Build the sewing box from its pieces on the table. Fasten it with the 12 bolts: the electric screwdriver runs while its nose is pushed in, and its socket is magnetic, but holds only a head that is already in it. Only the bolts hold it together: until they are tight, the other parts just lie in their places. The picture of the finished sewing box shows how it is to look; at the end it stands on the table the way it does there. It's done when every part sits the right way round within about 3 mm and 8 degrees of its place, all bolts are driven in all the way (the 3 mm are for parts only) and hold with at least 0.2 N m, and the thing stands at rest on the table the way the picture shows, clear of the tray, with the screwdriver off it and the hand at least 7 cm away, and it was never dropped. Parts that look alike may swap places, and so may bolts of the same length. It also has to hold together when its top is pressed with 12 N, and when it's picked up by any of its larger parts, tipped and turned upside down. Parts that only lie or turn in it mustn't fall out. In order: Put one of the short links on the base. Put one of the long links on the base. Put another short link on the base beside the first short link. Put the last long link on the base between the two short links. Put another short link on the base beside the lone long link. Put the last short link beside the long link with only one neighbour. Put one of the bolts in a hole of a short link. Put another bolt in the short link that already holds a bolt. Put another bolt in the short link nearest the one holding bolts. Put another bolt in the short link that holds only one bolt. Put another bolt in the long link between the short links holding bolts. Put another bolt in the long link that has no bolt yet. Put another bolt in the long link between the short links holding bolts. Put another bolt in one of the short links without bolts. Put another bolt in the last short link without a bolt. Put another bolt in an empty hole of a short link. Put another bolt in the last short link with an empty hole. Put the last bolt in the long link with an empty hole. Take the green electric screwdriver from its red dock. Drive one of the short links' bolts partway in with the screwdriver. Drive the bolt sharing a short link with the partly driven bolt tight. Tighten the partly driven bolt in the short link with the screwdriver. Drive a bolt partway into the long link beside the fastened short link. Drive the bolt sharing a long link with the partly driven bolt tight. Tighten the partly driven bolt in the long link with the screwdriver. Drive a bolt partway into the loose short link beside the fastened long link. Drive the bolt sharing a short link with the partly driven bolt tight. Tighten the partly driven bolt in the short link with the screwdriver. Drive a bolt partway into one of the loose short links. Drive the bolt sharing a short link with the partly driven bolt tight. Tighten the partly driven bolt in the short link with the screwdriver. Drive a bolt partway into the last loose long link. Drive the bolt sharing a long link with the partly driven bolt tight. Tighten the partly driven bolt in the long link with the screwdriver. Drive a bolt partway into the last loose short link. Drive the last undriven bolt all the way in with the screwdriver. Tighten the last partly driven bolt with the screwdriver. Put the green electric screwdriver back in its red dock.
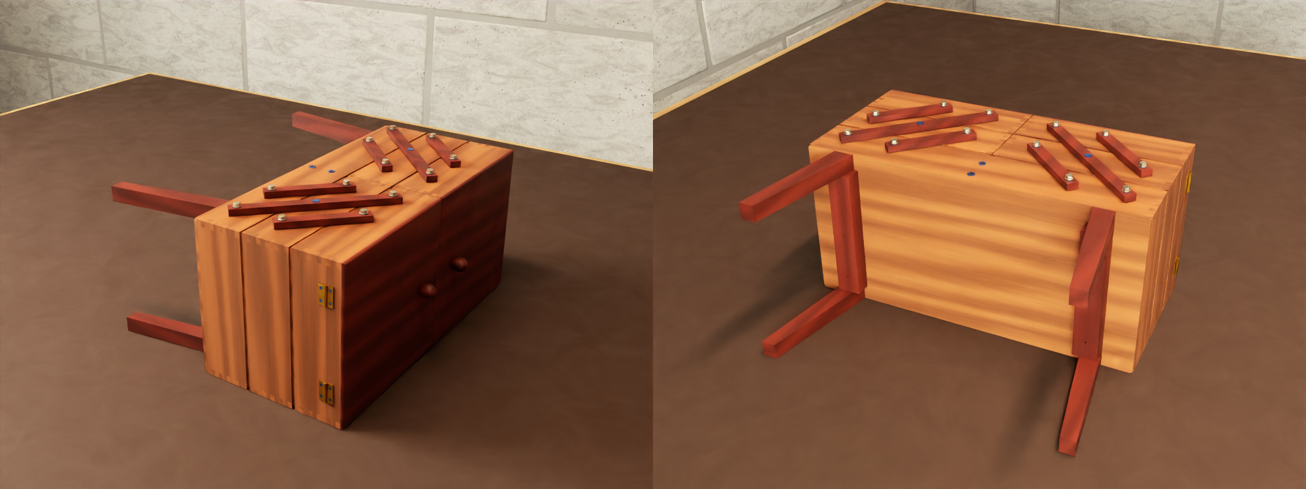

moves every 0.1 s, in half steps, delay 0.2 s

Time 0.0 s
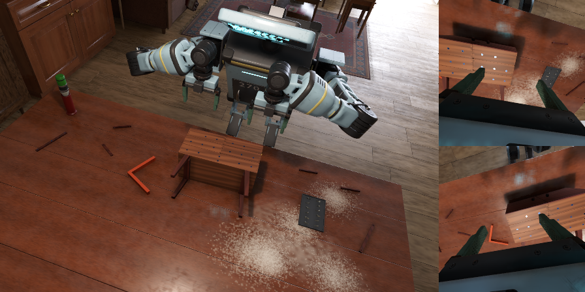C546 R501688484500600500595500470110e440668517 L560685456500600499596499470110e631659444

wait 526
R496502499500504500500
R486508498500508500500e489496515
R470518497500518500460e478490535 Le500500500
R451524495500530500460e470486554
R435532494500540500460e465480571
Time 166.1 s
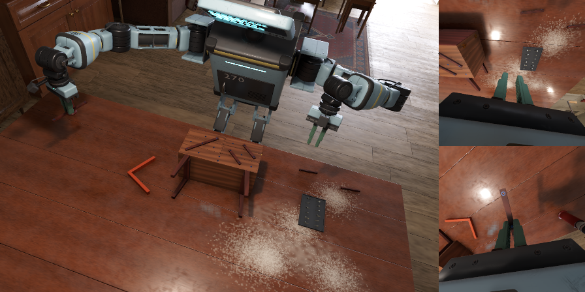C546 R381697471500600500418499557009e415655538 L605694447485594469589500455019e683664489

hold
hold
hold
hold
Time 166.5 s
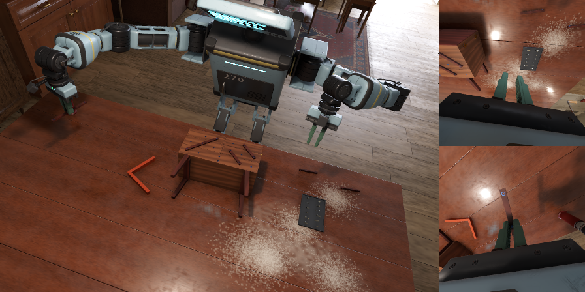C546 R380697471500600500418500557009e415655538 L604693447485594469589499455019e682664489

hold
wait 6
R506500500500498500500
R517500499500496500500
R535502496500494500500
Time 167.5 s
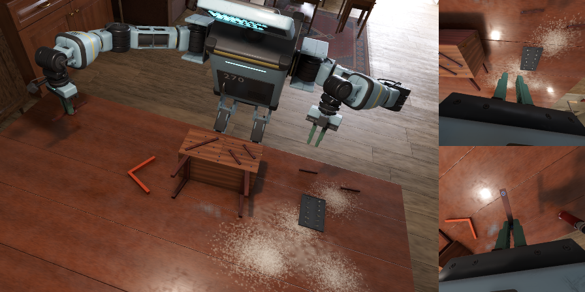C546 R381697471500600500418500557009e415655538 L605693447485594469589499455019e682664489

R555502492500490500500
R574504490500486500500
R592504487501482498500
R598506487501480498500
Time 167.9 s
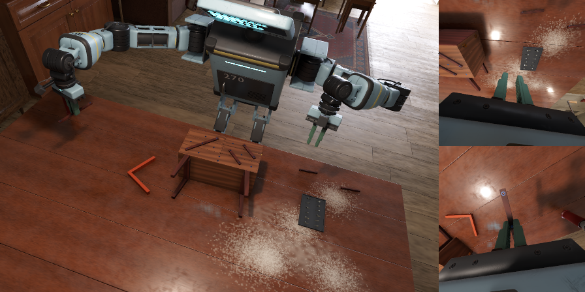C546 R388698470499600500415499553009e414656541 L605693447485594469589499455019e682664489

R601506486500478500500
R601506486500480500500
R602506488501480498500e506494487
R602506488501480498500
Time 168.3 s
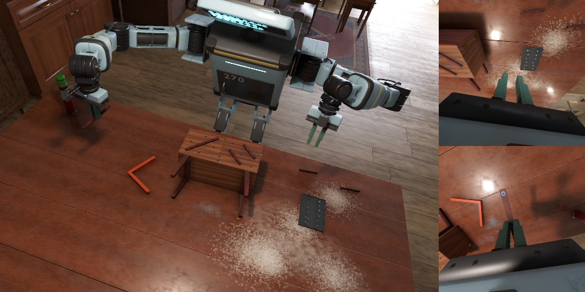C546 R409699467499600500408499540009e413657543 L605693447485594469589499455019e682664489

R602504488501480498500
R603506487501478498500
R600504483500478500500
R600504481500480500500
